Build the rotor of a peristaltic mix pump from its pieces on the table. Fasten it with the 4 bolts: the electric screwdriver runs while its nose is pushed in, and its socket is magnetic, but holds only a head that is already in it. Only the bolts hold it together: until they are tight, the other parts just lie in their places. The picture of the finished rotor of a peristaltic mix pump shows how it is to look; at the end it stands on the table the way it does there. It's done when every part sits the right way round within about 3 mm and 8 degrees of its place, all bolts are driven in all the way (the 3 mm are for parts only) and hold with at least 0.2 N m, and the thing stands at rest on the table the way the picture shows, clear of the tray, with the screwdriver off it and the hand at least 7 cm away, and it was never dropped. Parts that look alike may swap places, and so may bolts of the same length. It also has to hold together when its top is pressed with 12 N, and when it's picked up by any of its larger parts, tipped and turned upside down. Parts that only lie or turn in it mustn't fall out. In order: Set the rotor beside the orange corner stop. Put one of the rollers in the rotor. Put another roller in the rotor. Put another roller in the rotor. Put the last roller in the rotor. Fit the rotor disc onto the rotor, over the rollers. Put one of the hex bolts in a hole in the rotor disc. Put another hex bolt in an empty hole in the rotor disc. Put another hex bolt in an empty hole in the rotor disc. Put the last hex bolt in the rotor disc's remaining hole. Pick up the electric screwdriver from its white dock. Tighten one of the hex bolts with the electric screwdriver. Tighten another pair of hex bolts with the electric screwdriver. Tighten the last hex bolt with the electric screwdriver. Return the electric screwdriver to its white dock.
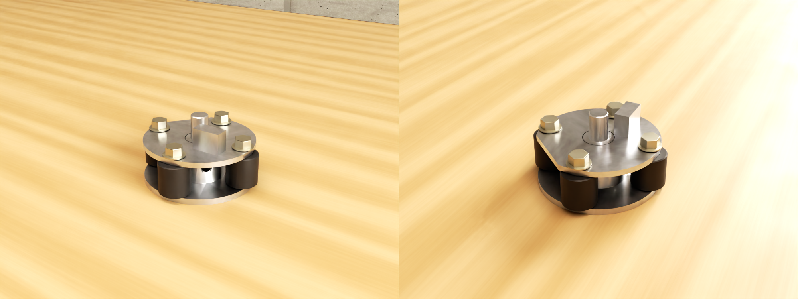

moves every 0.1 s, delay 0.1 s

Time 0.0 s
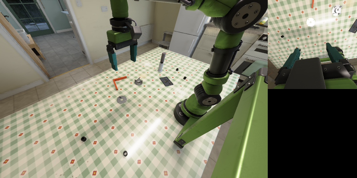C546 R488551335500600500571500570094e564505322

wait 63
R501502502500499500460
R502508506500498501460
R504516514501496503460
R508525524502494506500
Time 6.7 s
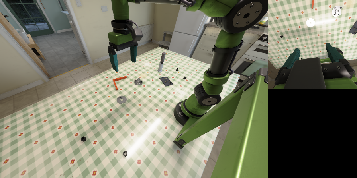C546 R489555338498600500569501573094e566505322

R511530530502492507500
R511532534502491507460
R510533535503491507464
R511533536503491508500
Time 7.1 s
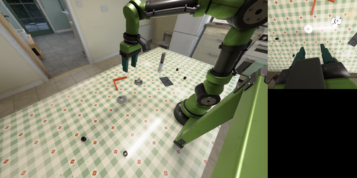C546 R493569352487599502558506581054e573503323

R511534536503490508500
R511535536504490507500
R511535534505491507500
R511533535505491507500
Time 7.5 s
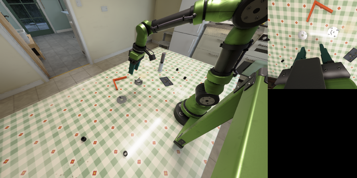C546 R498584367475597504545507589036e574503325

R511532535505491507500
R512533536505491507500
R512534536505491507500
R511534536505491507500
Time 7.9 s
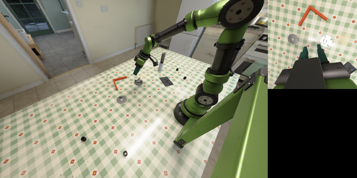C546 R502598383464593507532505595034e570505331

R509532533505491507500
R507529529505492506500
R506524522505494505500
R504521514
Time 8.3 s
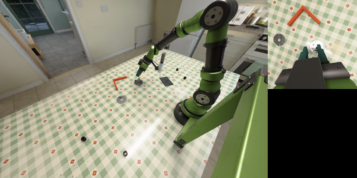C546 R505611396455589508521501598034e566509343

R502518506502498501500
R500514501
R500509499
hold
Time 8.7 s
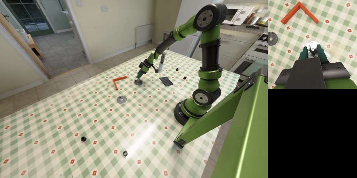C546 R506618397454588509519500598034e565511348

hold
hold
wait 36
R500501500
R500505501
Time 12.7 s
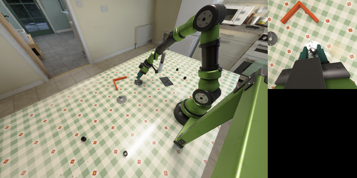C546 R506618397454588509519500598034e565511348

R500510501
R500513500
R501514499
R500510499
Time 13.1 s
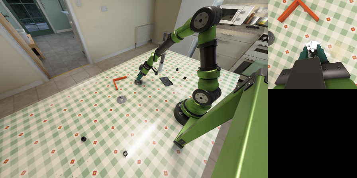C546 R506623397454588509519500598034e564513352

R500506500
hold
hold
R500500500500500500466
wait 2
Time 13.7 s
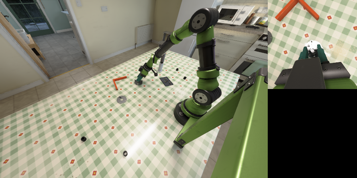C546 R506624397454588509519500598034e564514353

hold
hold
hold
hold
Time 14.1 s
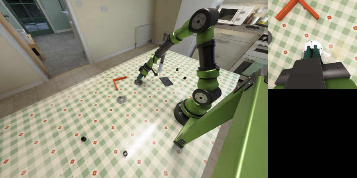C546 R506625397454588509519500598011e564514353

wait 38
R500499500
R500494500
R499487500
R499484500
R499484500
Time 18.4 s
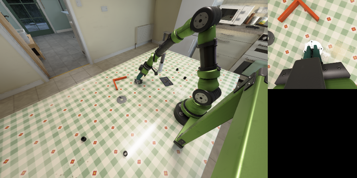C546 R506620397454588509519500598011e564512350

R496489498500497500500
R493494496500495500500
R488497492500491500500
R482498489500487500500
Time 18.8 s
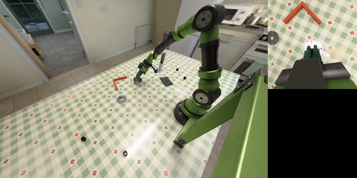C546 R503617395454588505511500599011e564512348

R482499490500488500500
R486500491500490500500
R490501493500493501500
R493501496500495501500
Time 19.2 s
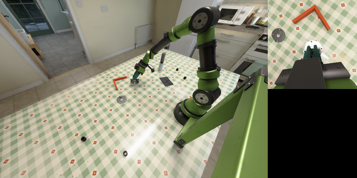C546 R496617391453588498496500600011e562513350

R497507497
R500514499
R501515500
R501513499
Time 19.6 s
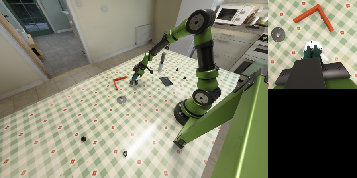C546 R496622390453588497494500600011e560515353

R500509499500499500500
R500505500e495503501
R500502501
hold
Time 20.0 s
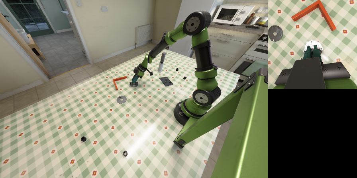C546 R496624390453588497493500600011e559517354

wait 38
R500500500500500500519
R500501500
hold
hold
hold
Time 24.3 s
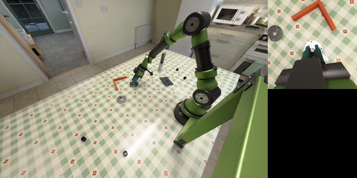C546 R496625390453588497493500600030e559517354

hold
hold
R499495500
R499488499
R501481500
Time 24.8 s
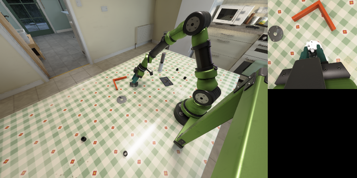C546 R495622390453588497493500600030e559516353

R503477500500501499500
R508479503498503499500
R516486508497506498512
R526490513495510496500
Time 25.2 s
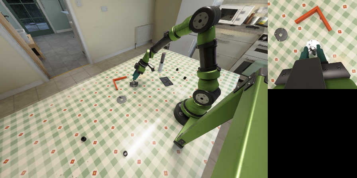C546 R499614392454589497498502600030e563512348

R535491517494513495500
R540490520493515495500
R542490520493515495500
R542490520494515494500
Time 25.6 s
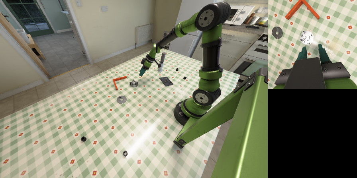C546 R516610400461592497519511597042e567510346

R541492519494516494500
R541494520494516494500
R542496521495516494500
R542497521495516494500
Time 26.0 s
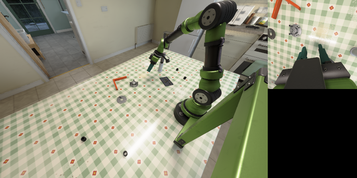C546 R534607409468595498543516589042e570510347

R541498520495516495500
R541499520496516495500
R540501521496516494500
R540503521496516494500
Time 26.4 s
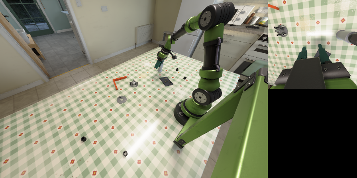C546 R551606419476597498565518574042e571512352

R542504520497516495500
R543505520497517495500
R543505520497517494500
R542507520498516494500
